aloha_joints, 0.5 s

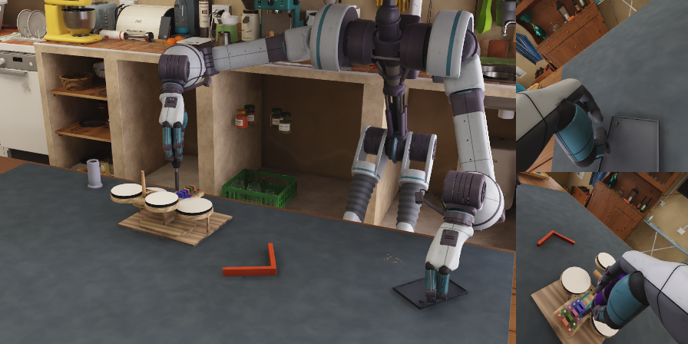R joints 37 77 -4 114 77 -62 6, 641 -460 959, 1 2 -100, 94 35 1, 25, tips 22 36 153, 33 80 155, 9 82 154. L joints 51 18 -1 99 16 -84 5, 793 325 788, 0 0 -100, -100 -3 0, 3, tips 24 -42 133, 27 -75 136, 8 -54 93. Torso joints 420. Base. Camera 2017 472 1547, -84 -41 -37, -44 90 0
[0.887, 0.318, -0.015, 1.734, 0.288, -1.466, 0.091, 0.02, 0.024, -0.042, 0.133, 0.027, -0.075, 0.136, 0.008, -0.054, 0.093, 0.649, 1.338, -0.076, 1.997, 1.346, -1.078, 0.098, 0.21, 0.022, 0.036, 0.153, 0.033, 0.080, 0.155, 0.009, 0.082, 0.154, 0.420, 0.000, 0.000, 0.000]

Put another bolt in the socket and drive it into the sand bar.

[0.886, 0.318, -0.015, 1.735, 0.288, -1.466, 0.091, 0.02, 0.024, -0.041, 0.134, 0.027, -0.075, 0.136, 0.008, -0.054, 0.093, 0.652, 1.338, -0.078, 2.003, 1.342, -1.080, 0.105, 0.08, 0.023, 0.062, 0.144, 0.032, 0.071, 0.152, 0.008, 0.067, 0.147, 0.420, 0.000, 0.000, 0.000]
